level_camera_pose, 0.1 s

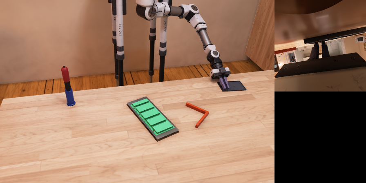R 534 877 1243, 22 47 -85, 97 0 25, 11. Base. Camera 894, 0 59 81, 100 0 0
R634719561522547415597500525011 B500500500

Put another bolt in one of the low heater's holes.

R634719561522547415597499525011
